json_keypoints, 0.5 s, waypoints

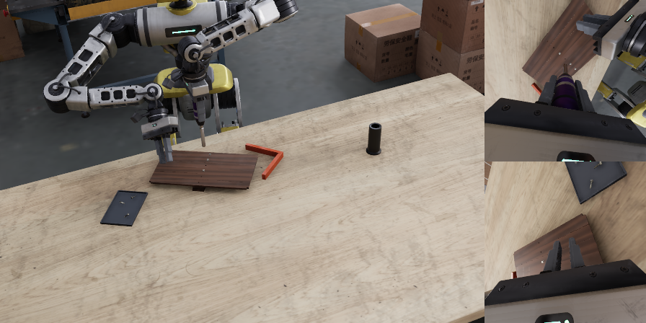R 414 -92 65, 67 9 -74, -35 -84 -42, 16. L 407 28 210, 0 1 -100, -97 -26 0, 33. Base. Camera 1942 86 1139, -81 3 -59, 9 99 -7
{"right": {"points": [333.5, -103.6, 154.0, 419.8, -77.3, 72.9, 407.3, -107.6, 57.8]}, "left": {"points": [407.6, 27.0, 329.6, 381.6, 20.7, 209.6, 433.1, 34.5, 209.6]}, "base": [0.0, 0.0, 0.000]}

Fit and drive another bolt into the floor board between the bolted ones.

{"right": {"points": [455.7, -172.2, 179.5, 504.7, -177.1, 68.9, 474.6, -180.5, 60.2]}, "left": {"points": [408.3, 26.6, 329.6, 391.1, 22.8, 209.6, 425.2, 31.9, 209.6]}}
